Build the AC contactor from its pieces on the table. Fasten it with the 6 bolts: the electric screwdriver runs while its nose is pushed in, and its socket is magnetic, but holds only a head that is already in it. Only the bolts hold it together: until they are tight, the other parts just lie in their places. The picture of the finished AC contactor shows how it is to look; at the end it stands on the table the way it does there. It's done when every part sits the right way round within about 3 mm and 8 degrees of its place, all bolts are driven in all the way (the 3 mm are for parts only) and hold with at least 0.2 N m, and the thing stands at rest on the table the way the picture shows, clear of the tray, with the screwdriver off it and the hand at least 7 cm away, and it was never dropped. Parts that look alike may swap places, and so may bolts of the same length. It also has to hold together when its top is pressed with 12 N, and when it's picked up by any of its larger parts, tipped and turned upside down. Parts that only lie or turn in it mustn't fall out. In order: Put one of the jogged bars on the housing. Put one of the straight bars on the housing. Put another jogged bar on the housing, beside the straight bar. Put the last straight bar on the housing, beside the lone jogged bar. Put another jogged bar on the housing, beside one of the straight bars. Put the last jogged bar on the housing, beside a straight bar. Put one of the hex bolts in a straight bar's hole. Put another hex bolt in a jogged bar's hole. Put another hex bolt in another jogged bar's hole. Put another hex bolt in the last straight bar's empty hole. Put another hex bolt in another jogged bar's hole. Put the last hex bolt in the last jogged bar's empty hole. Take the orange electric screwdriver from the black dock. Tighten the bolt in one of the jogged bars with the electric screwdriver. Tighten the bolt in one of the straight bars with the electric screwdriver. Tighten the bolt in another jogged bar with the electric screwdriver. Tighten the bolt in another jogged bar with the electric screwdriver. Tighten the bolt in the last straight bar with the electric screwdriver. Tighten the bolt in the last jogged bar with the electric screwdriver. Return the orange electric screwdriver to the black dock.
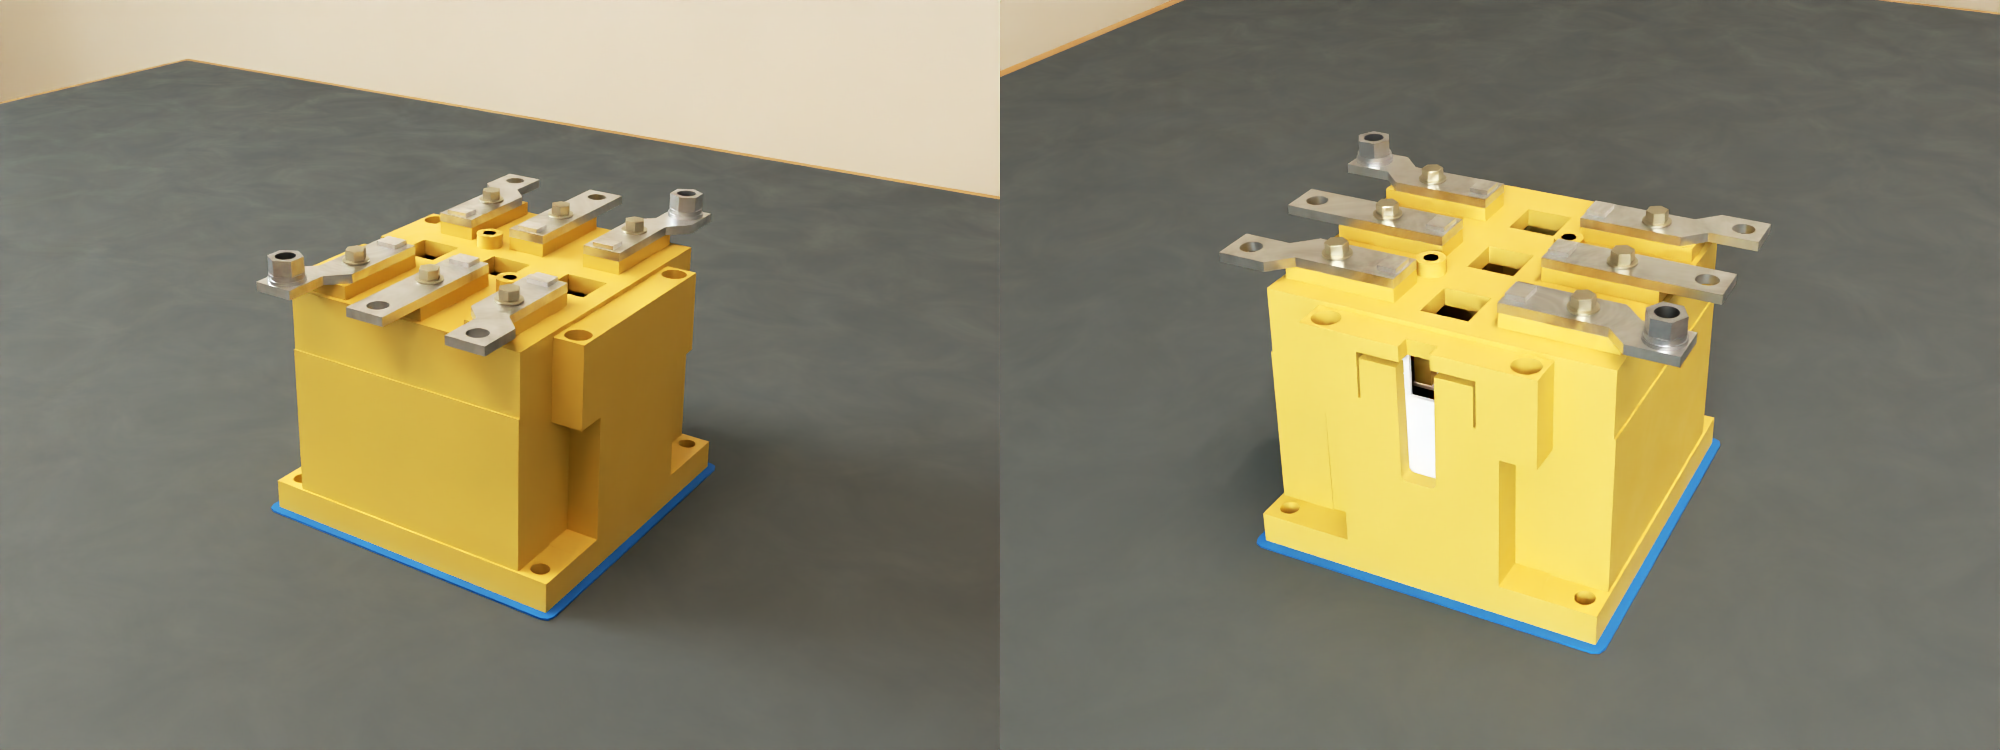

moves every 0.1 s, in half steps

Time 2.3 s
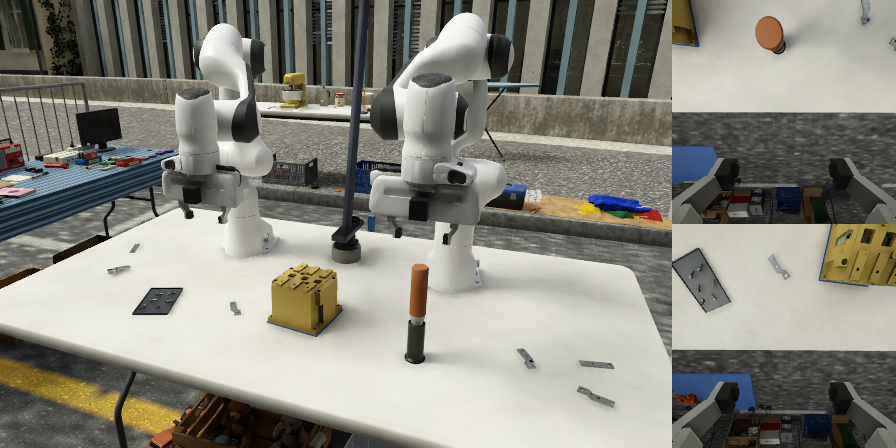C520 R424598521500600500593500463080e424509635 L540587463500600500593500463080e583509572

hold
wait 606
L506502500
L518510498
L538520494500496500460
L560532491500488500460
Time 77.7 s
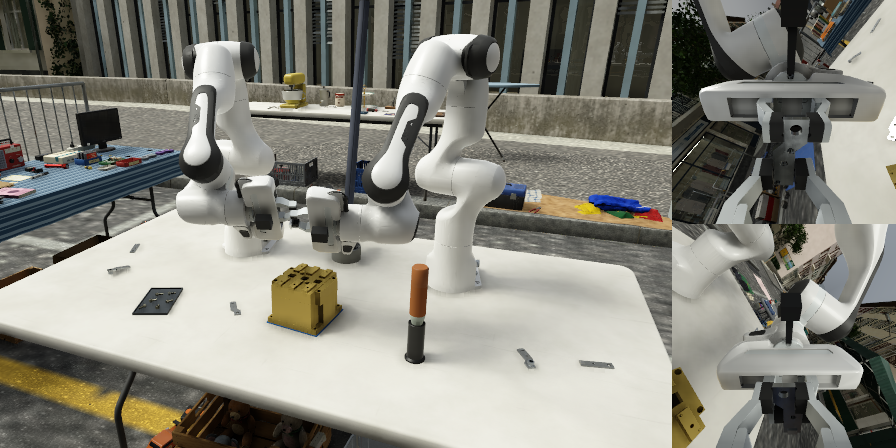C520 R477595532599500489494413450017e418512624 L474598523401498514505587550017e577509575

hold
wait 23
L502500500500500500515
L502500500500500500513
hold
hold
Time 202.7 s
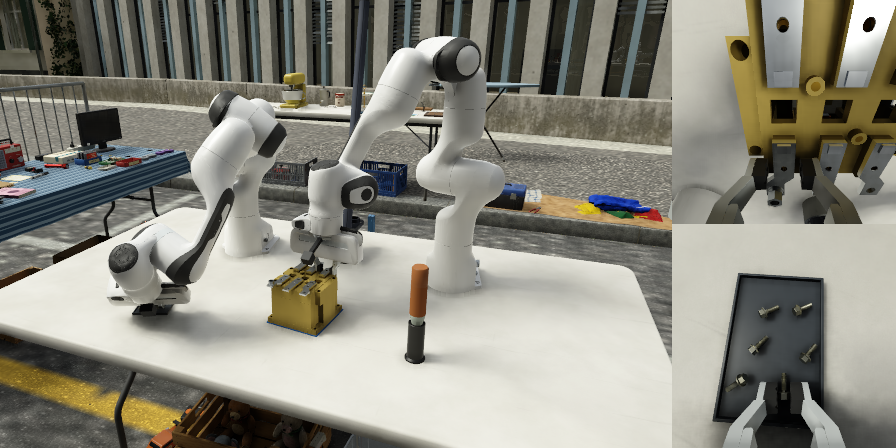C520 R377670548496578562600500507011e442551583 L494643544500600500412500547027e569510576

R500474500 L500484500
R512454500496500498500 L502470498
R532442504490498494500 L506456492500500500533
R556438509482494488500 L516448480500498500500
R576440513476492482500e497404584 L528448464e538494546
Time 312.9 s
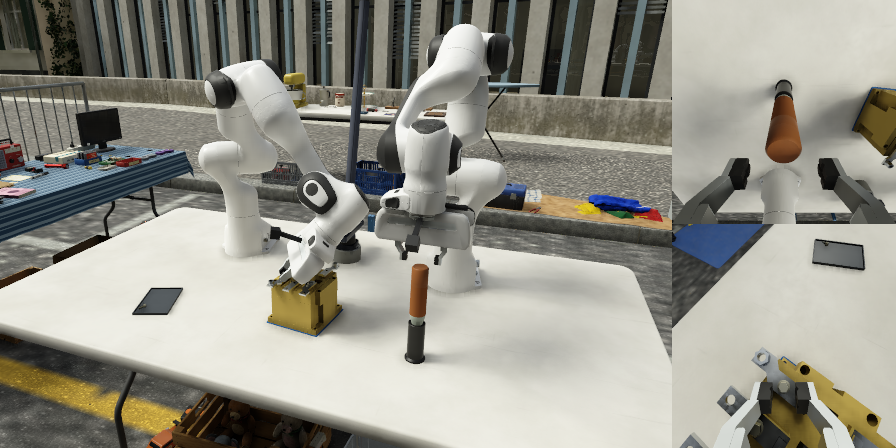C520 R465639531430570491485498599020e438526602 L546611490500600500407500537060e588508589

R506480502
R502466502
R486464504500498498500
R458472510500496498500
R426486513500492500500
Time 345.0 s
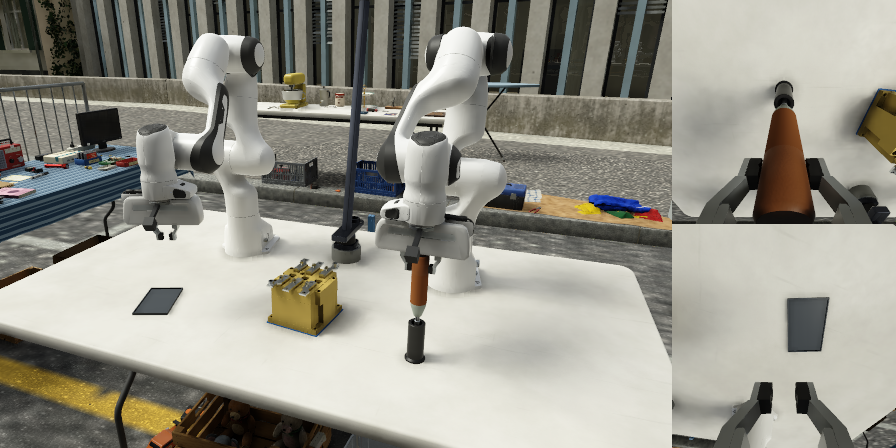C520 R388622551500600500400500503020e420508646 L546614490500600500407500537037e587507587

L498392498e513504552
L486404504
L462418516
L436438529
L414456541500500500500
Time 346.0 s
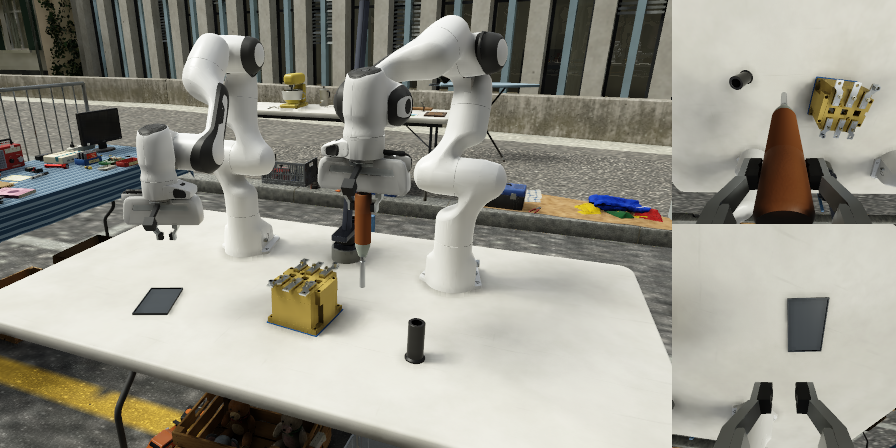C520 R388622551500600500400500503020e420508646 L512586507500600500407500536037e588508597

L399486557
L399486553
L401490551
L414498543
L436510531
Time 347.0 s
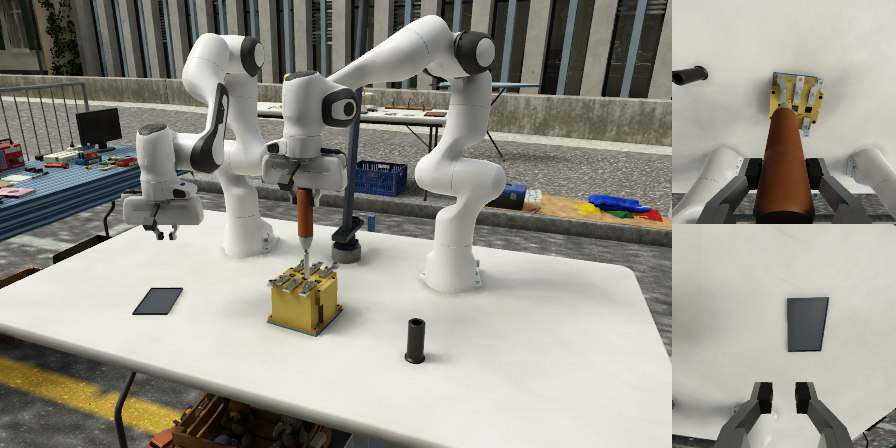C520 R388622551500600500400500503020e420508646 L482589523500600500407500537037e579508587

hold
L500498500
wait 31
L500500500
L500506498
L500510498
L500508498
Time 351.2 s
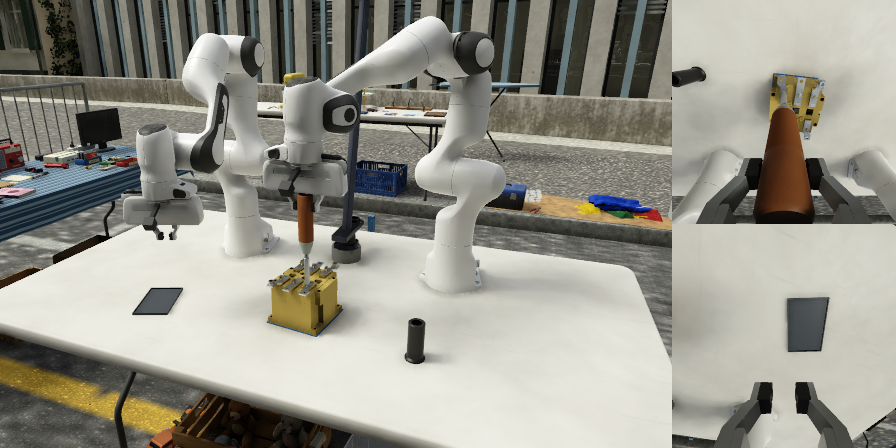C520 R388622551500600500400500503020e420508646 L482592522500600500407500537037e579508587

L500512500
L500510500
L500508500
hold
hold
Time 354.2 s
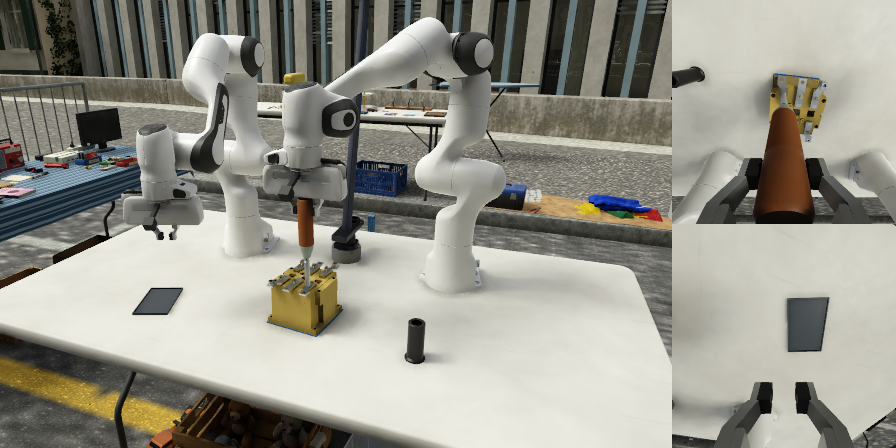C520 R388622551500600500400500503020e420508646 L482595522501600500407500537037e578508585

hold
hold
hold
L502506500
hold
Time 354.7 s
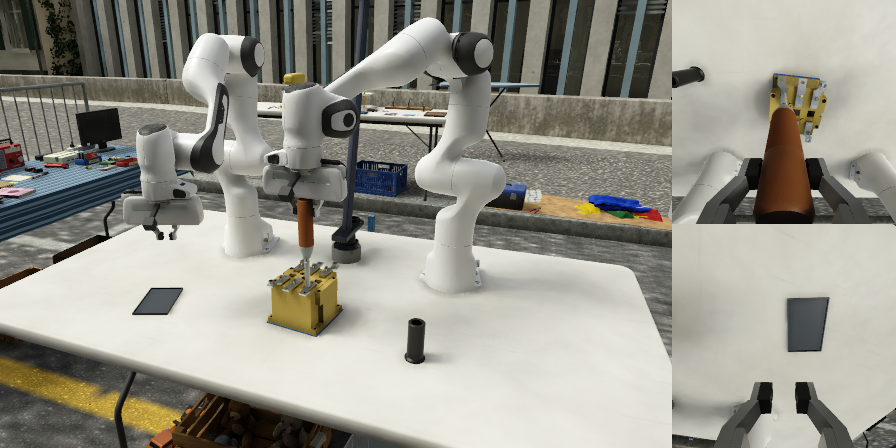C520 R388622551500600500400500503020e420508646 L482595522500600500407500537037e578508585

hold
L500506500
hold
hold
L500506500
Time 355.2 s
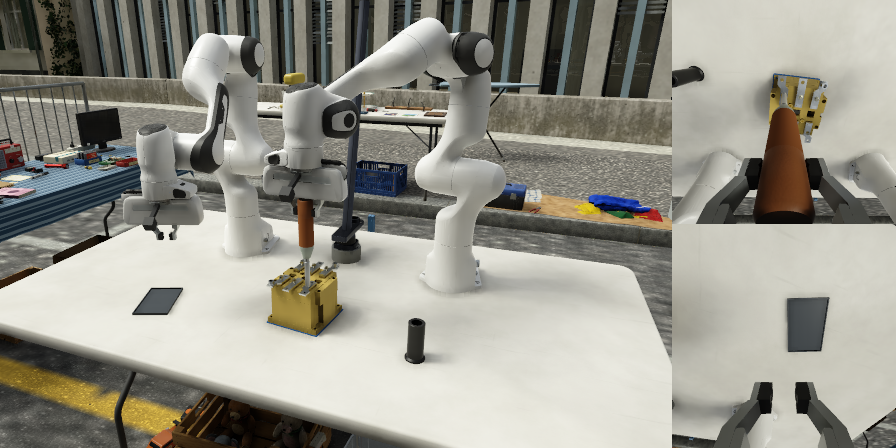C520 R388622551500600500400500503020e420508646 L482595522500600500407500536037e578508585

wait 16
L500504500
L500492500
L500478500
L496470502
L488464506
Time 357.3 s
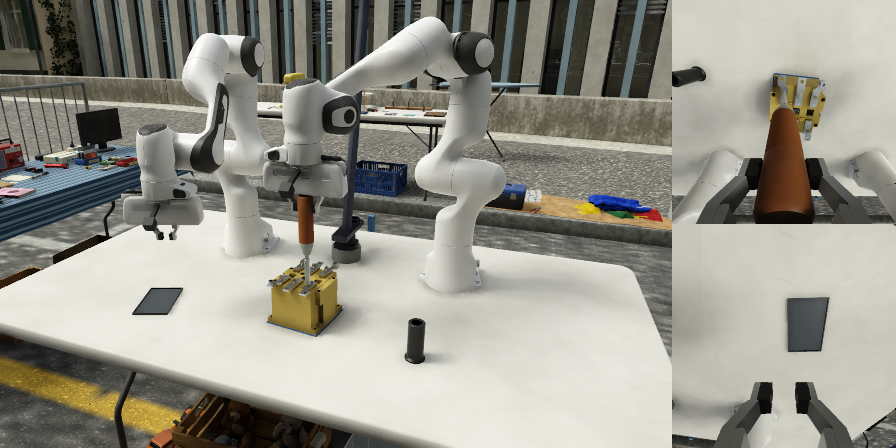C520 R388622551500600500400500503020e420508646 L482592522500600500407500537037e579508586

L470476516
L458494524
L462504522
L474504512
L486500506
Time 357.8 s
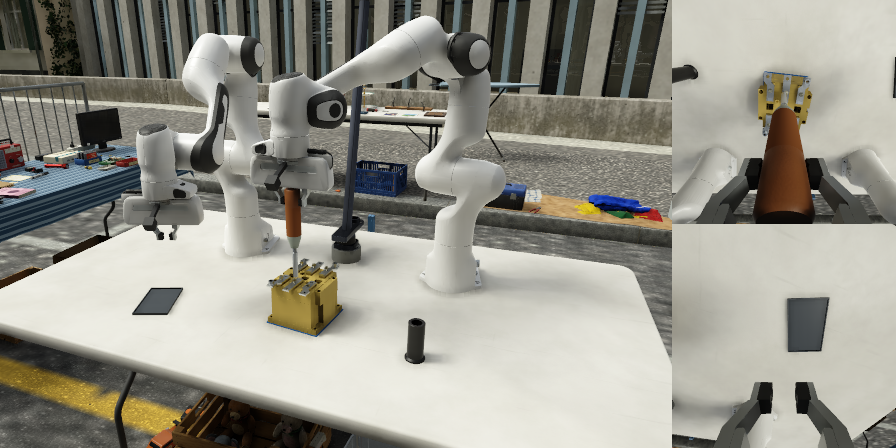C520 R388622551500600500400500503020e420508646 L474590526500600500407500537037e576508584

hold
hold
hold
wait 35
L500498500
L500502500
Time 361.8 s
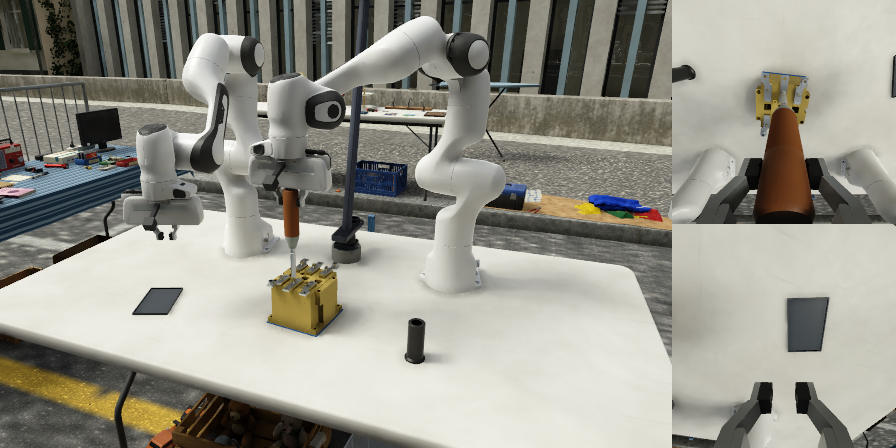C520 R388622551500600500400500503020e420508646 L473590527500600500407500537037e575508583

L502506500
L502508500
L500506500
L500506500
L500508500
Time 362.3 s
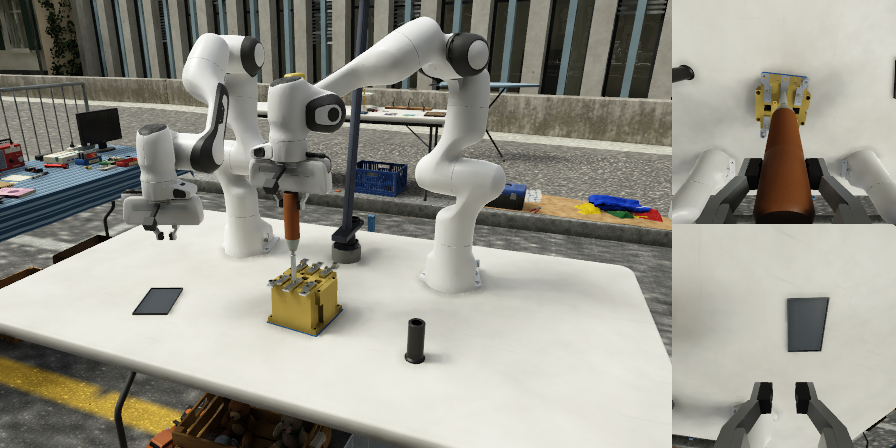C520 R388622551500600500400500503020e420508646 L474592527500600500407500537037e575508583

L502510500
L500508500
L500506500
hold
L500506500
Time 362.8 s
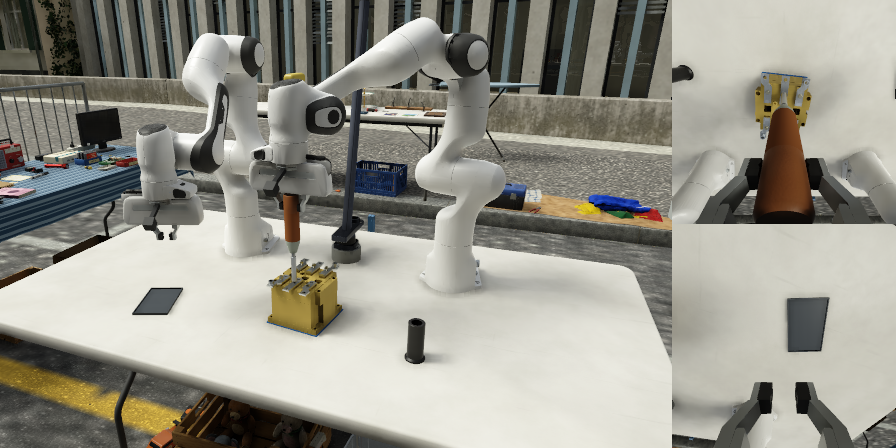C520 R388622551500600500400500503020e420508646 L474594527500600500407500537037e575509583

hold
hold
hold
L500506500
hold
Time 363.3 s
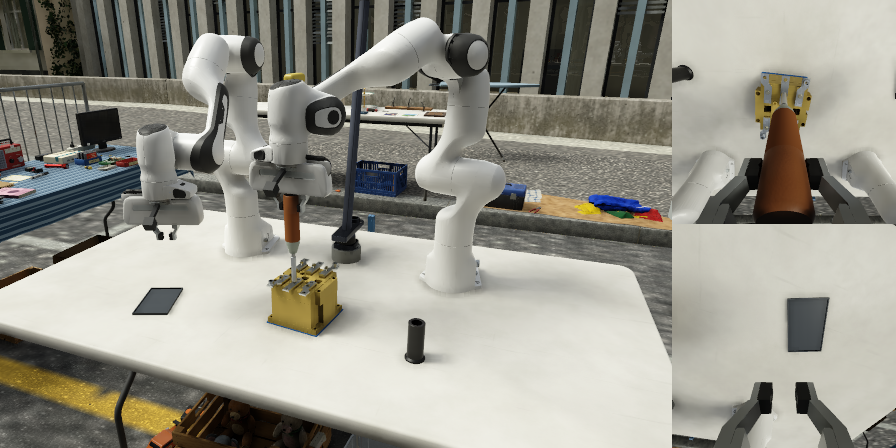C520 R388622551500600500400500503020e420508646 L474594527500600500407500537037e575509582

L500506500
hold
L500506500
hold
L500508500
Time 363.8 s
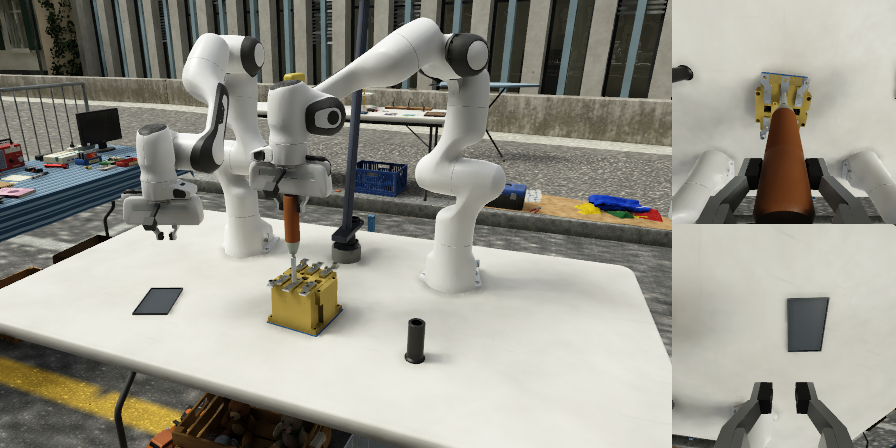C520 R388622551500600500400500503020e420508646 L474594527500600500407500537037e575509582

hold
hold
hold
hold
hold
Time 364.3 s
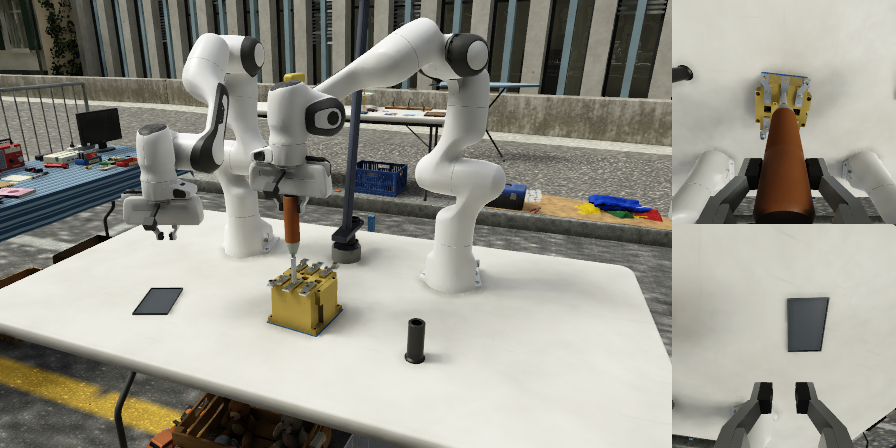C520 R388622551500600500400500503020e420508646 L474594527501600500407500537037e574509582

hold
L502506500
L502508500
hold
hold
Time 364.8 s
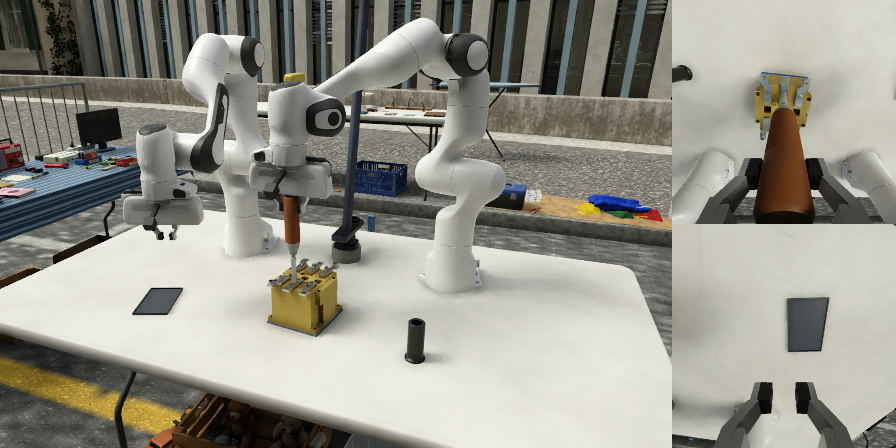C520 R388622551500600500400500503020e420508646 L474595527500600500407500537037e575509582

L500506500
L500508500
hold
hold
hold
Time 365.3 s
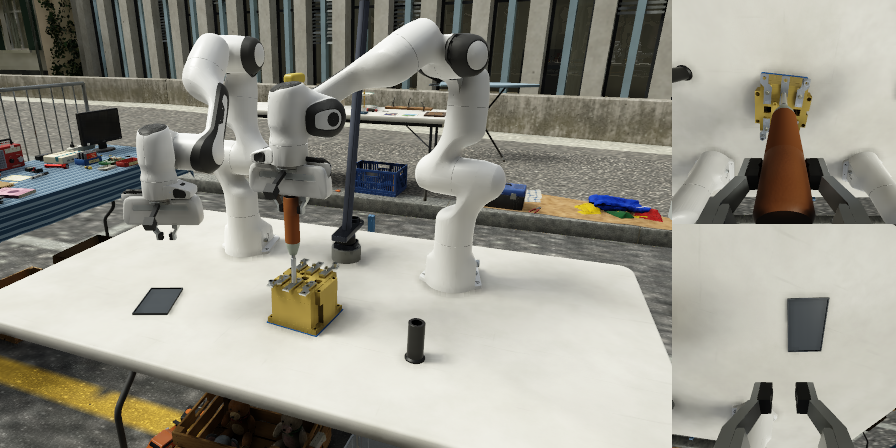C520 R388622551500600500400500503020e420508646 L474595527500600500407500537037e574509582

hold
hold
hold
L500508500
hold
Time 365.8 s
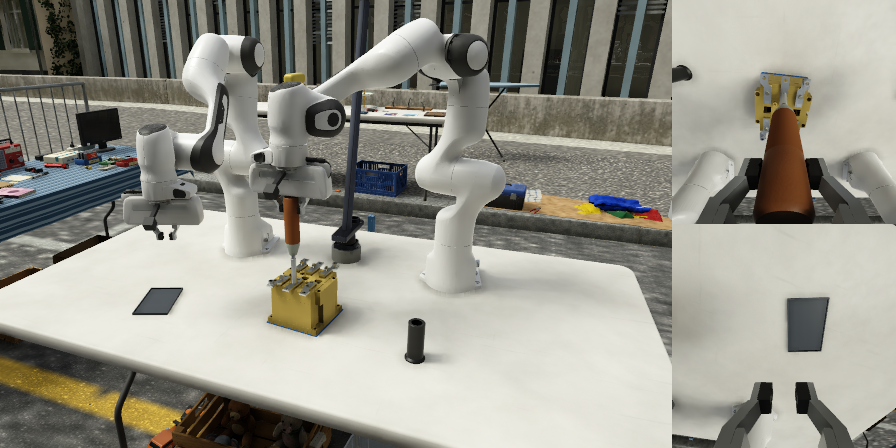C520 R388622551500600500400500503020e420508646 L474595527500600500407500537037e574509582

hold
hold
hold
L500506500
hold
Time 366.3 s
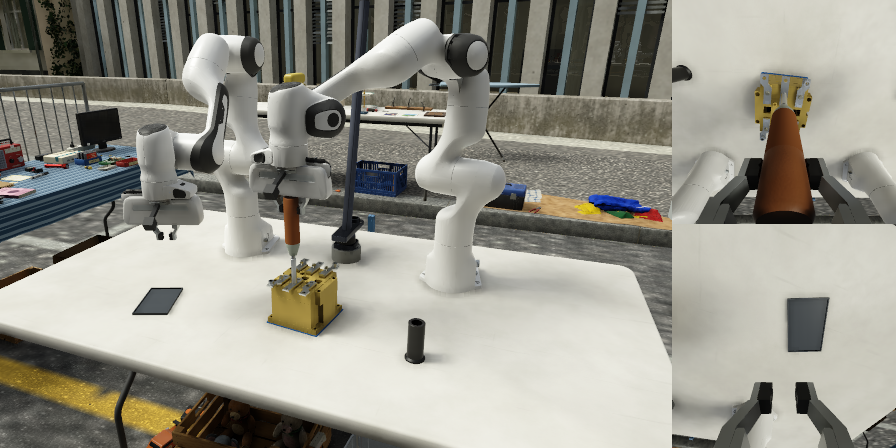C520 R388622551500600500400500503020e420508646 L474595527500600500407500537037e574509582

hold
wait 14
L500494500
L500480502
L496470504
L490462506
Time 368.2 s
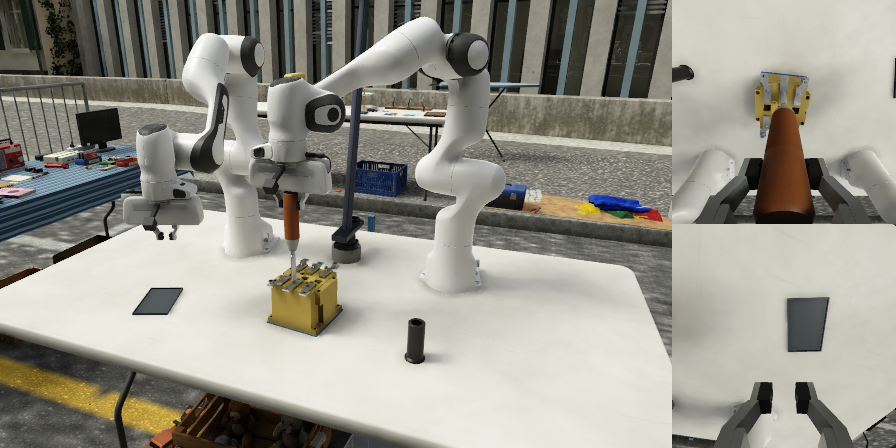C520 R388622551500600500400500503020e420508646 L473591527500600500407500537037e575508583

L474474514
L460492520
L462504520
L474504512
L486502508
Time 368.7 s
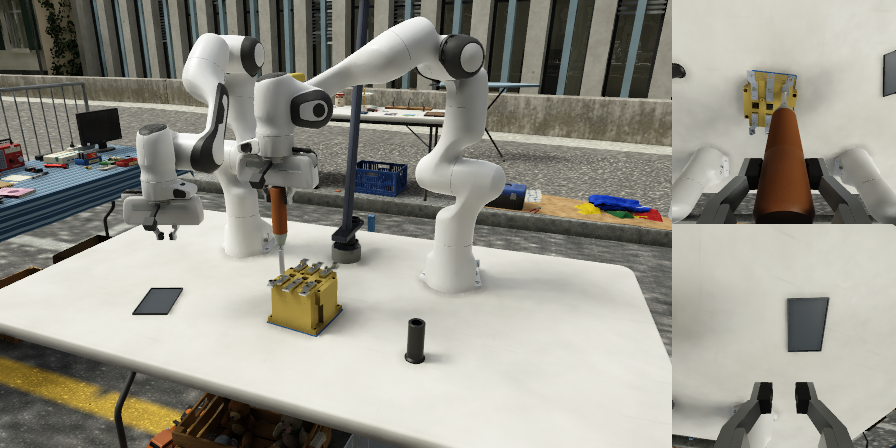C520 R388622551500600500400500503020e420508646 L465590531500600500407500537037e572509580

hold
hold
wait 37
L500498500
L500502500
L500506500
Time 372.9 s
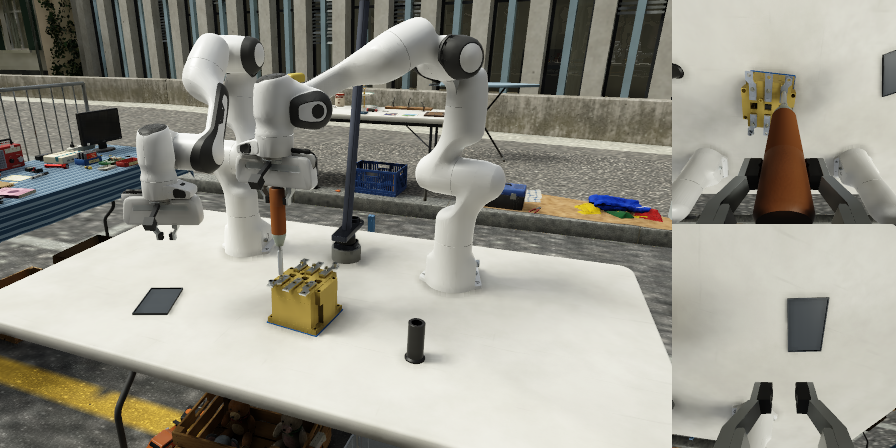C520 R388622551500600500400500503020e420508646 L465591531500600500407500537037e571509580

L500508500
L500506500
L500508500
L500510500
L502512500
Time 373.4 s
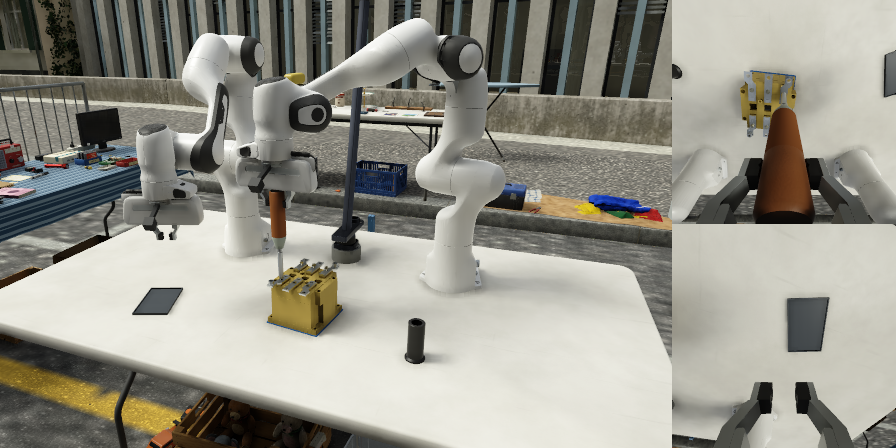C520 R388622551500600500400500503020e420508646 L465593531500600500407500537037e571509579

L502510500
L502510500
L500510500
hold
L502508500
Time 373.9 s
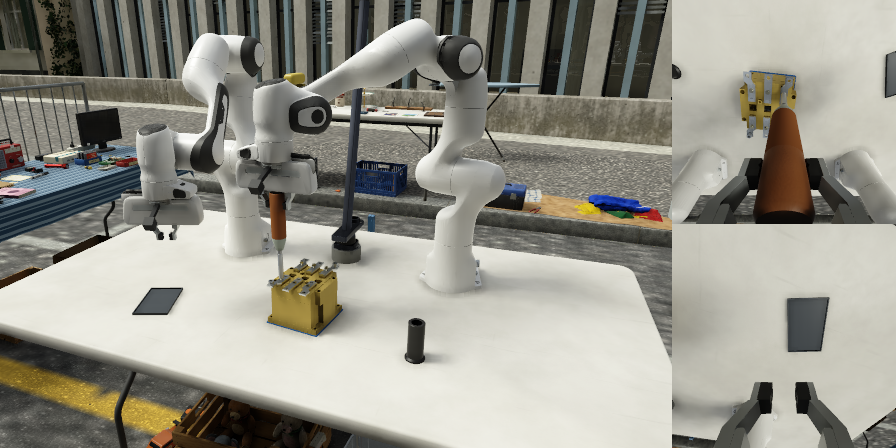C520 R388622551500600500400500503020e420508646 L465594531500600500407500537037e570510579

L502506500
hold
L500506500
hold
L500508500
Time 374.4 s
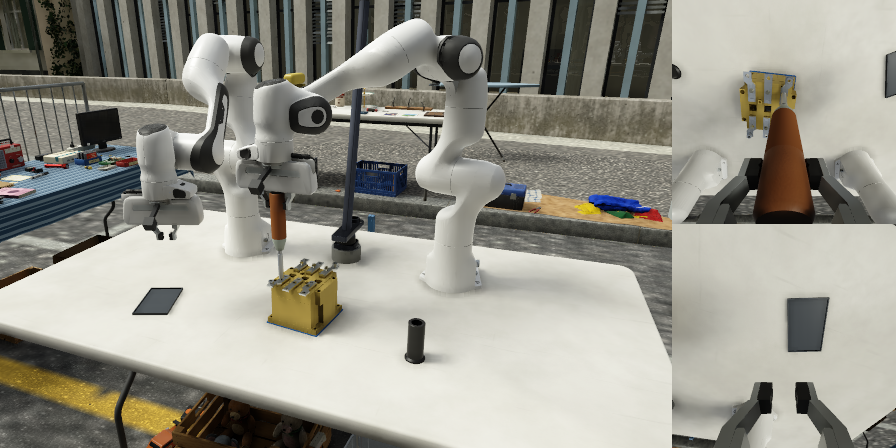C520 R388622551500600500400500503020e420508646 L465594531500600500407500537037e570510579

hold
hold
hold
hold
hold
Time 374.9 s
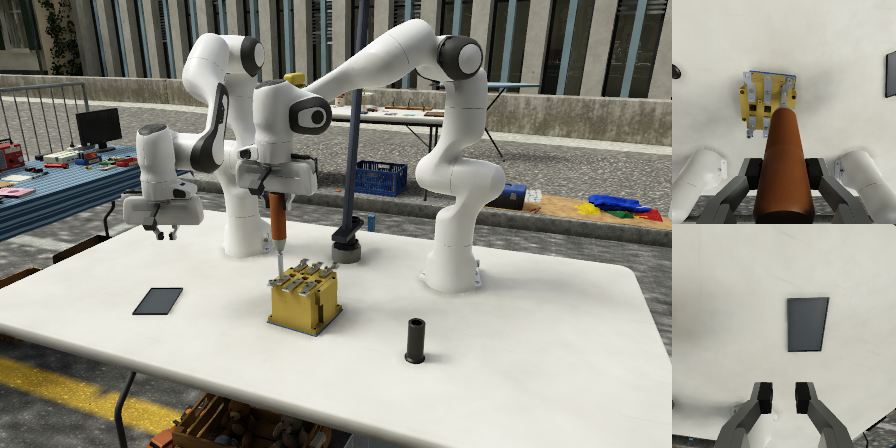C520 R388622551500600500400500503020e420508646 L465594531500600500407500537037e570510578

L500508500
hold
hold
L502506500
hold
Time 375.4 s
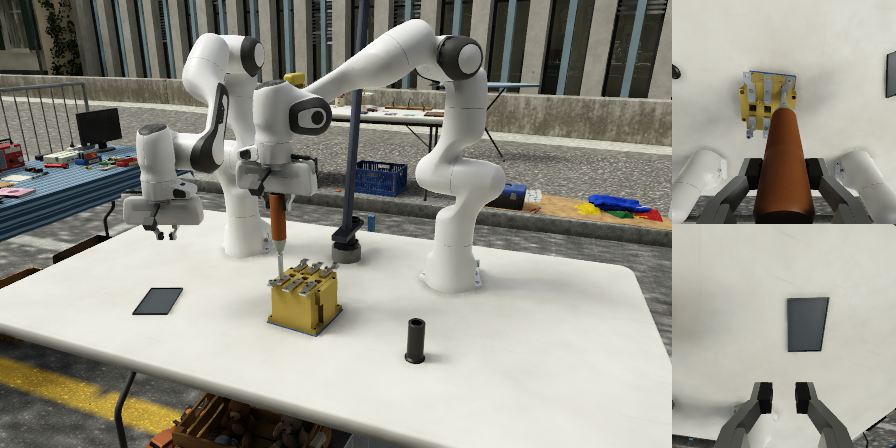C520 R388622551500600500400500503020e420508646 L465594531500600500407500537037e570510578

hold
L500508500
hold
hold
hold
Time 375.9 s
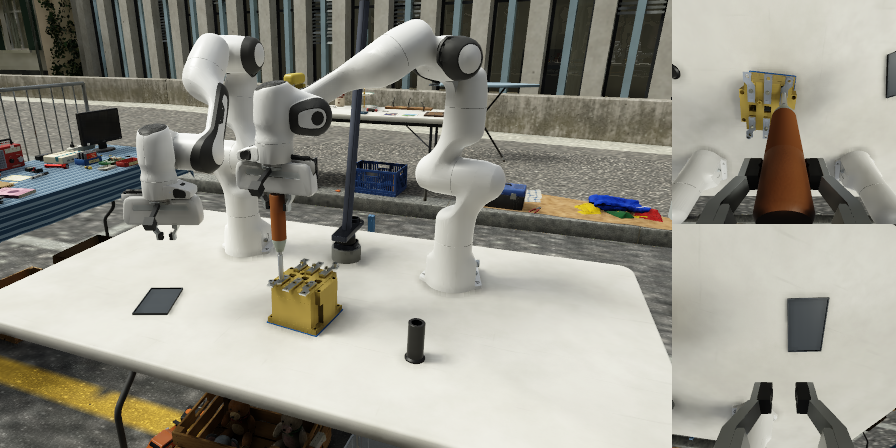C520 R388622551500600500400500503020e420508646 L465595531500600500407500537037e570510578

hold
hold
hold
L500508500
hold
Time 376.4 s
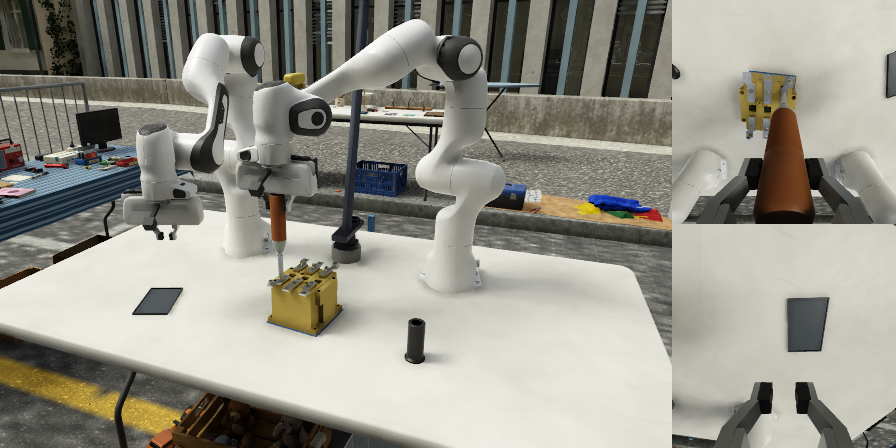C520 R388622551500600500400500503020e420508646 L465595531501600500407500537037e570510578

hold
hold
hold
L502508500
hold
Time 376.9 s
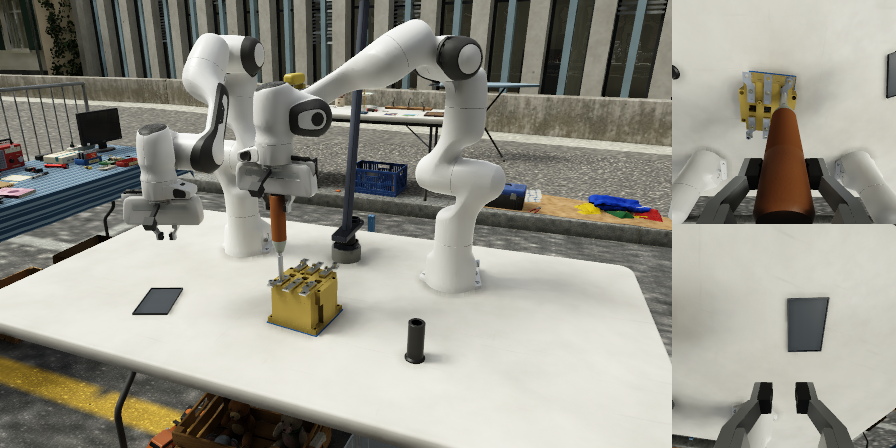C520 R388622551500600500400500503020e420508646 L465595531500600500407500537037e570510578

hold
L500506500
hold
hold
hold
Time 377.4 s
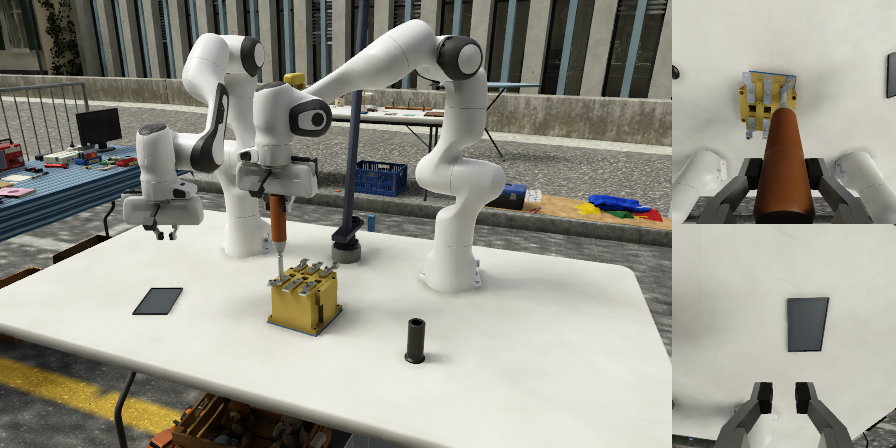C520 R388622551500600500400500503020e420508646 L465595531500600500407500536037e570510578

L500508500
hold
hold
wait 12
L502496500
L502480502
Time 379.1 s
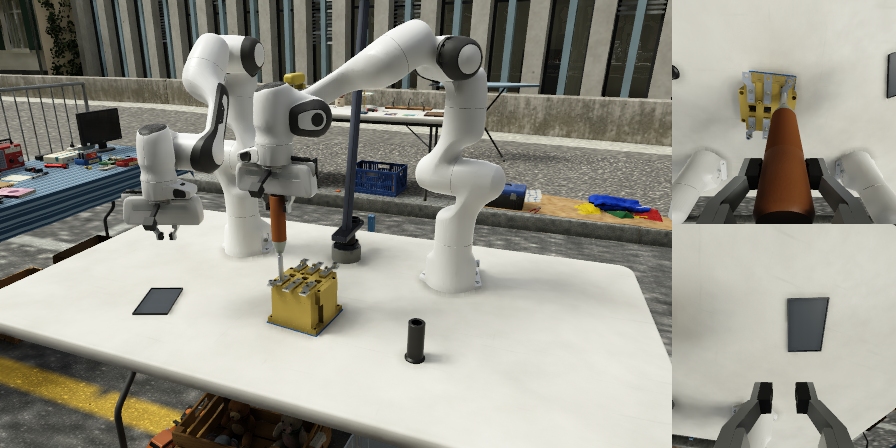C520 R388622551500600500400500503020e420508646 L465595531500600500407500537037e570510578

L504470506
L506464514
L516472532
L529486558
L539496576e541496570
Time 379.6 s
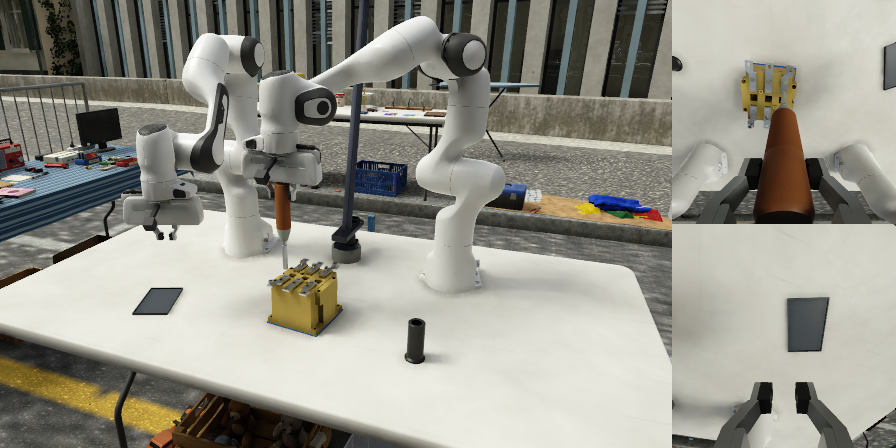C520 R388622551500600500400500503020e420508646 L469589538500600500407500537037e575508585

L541500580
L535504566
L526502546
L514500526
L506498510
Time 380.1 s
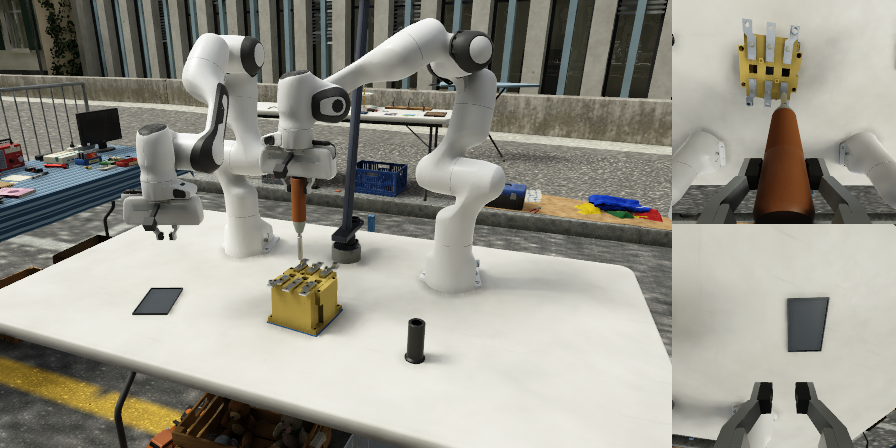C520 R388622551500600500400500503020e420508646 L476590553500600500407500537037e584509598

hold
hold
hold
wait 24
L500500500
L500504500
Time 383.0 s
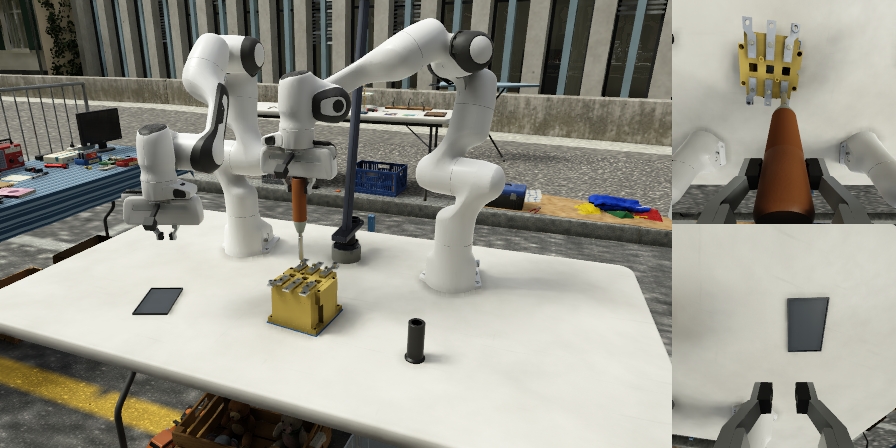C520 R388622551500600500400500503020e420508646 L477591553500600500407500537037e584509598

L502506502
L502506502
L500506500
L498508500
L498510500
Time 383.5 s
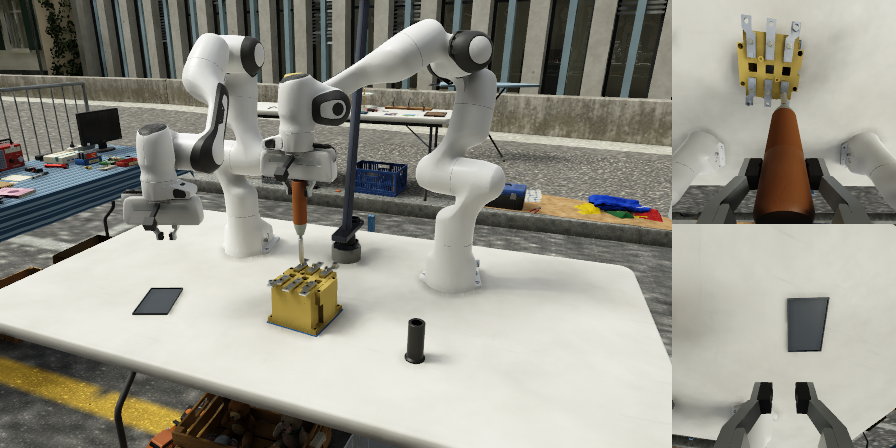C520 R388622551500600500400500503020e420508646 L477592553500600500407500537037e584509598

L500512500
hold
L502510500
hold
hold
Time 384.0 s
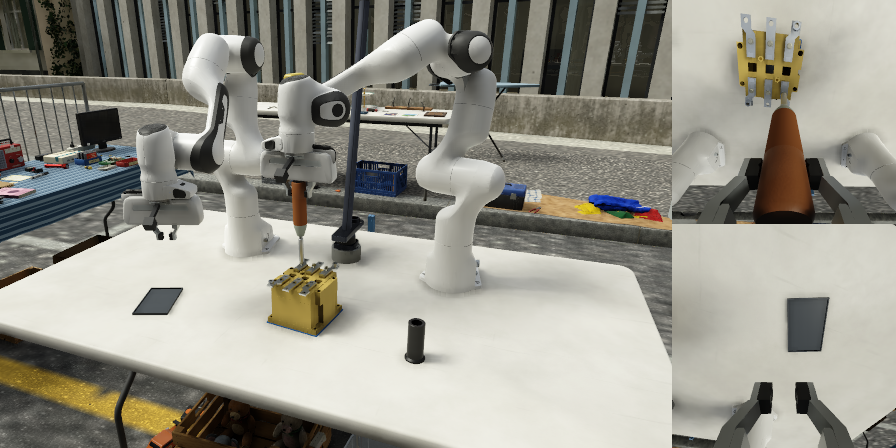C520 R388622551500600500400500503020e420508646 L477593553501600500407501537037e583509598

L500510500
L502510500
hold
hold
L500506500
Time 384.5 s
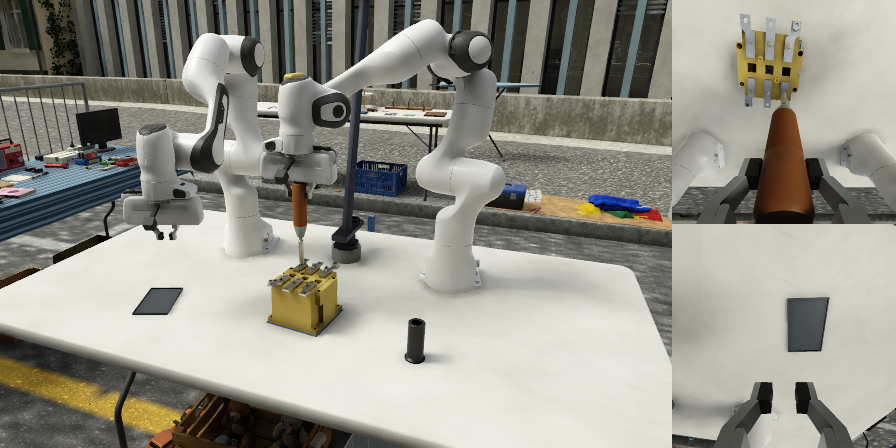C520 R388622551500600500400500503020e420508646 L477594553500600500407500537037e583509598

hold
hold
L500506500
hold
hold
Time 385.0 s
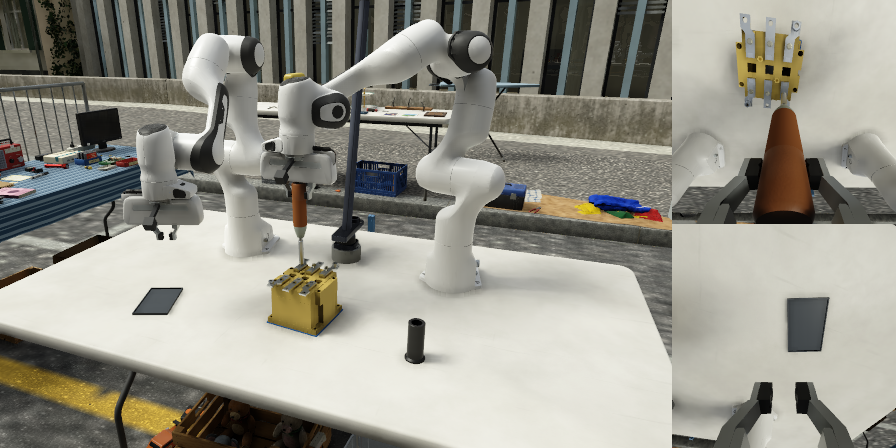C520 R388622551500600500400500503020e420508646 L477594553500600500407500537037e583509597

L502506500
hold
hold
L500508500
hold
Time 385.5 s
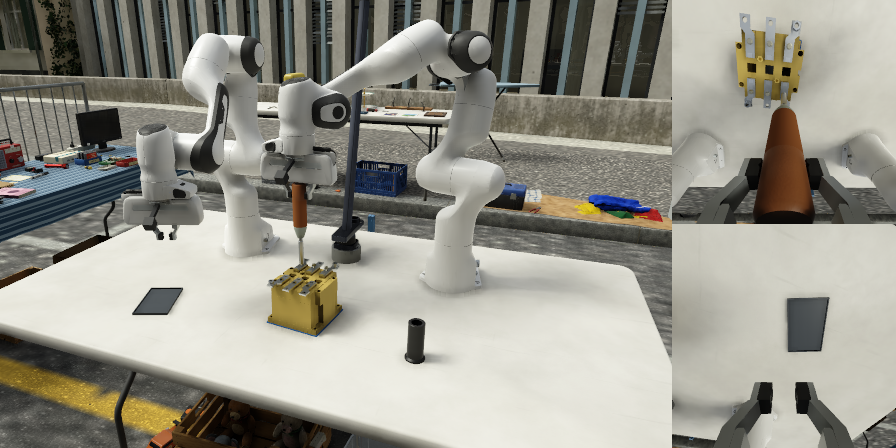C520 R388622551500600500400500503020e420508646 L477594553500600500407500537037e583509597

hold
hold
hold
hold
L502508500
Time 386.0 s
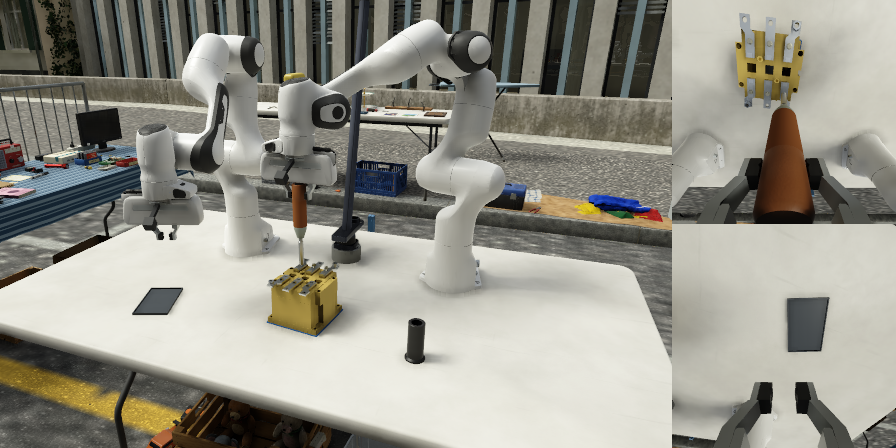C520 R388622551500600500400500503020e420508646 L477594553500600500407500537037e583509597

hold
hold
hold
L500508500
hold
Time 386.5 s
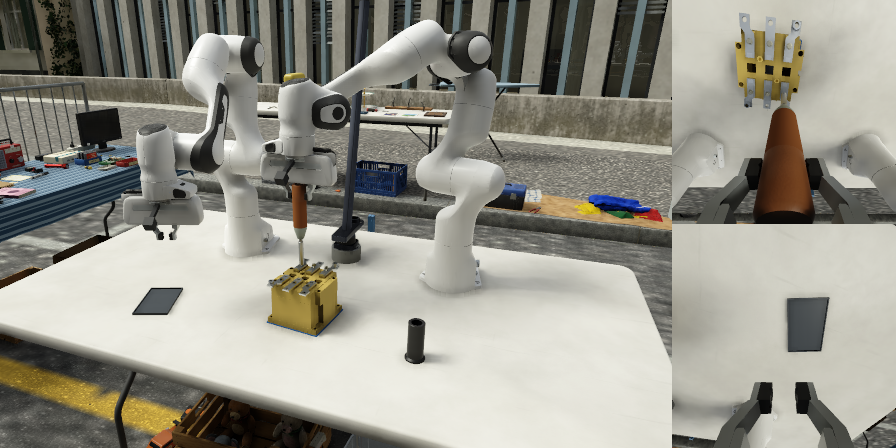C520 R388622551500600500400500503020e420508646 L477595553500600500407500537037e583509597

hold
hold
L502508500
hold
hold
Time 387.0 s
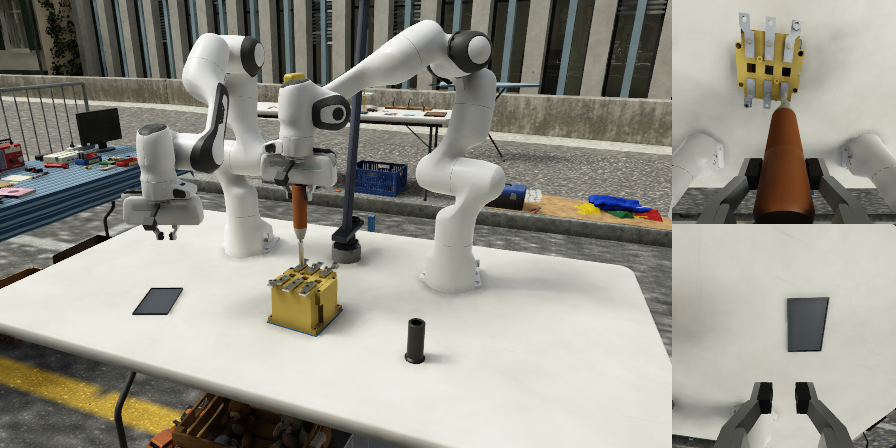C520 R388622551500600500400500503020e420508646 L477595553500600500407500537037e583509597

hold
hold
L500508500
hold
L502508500
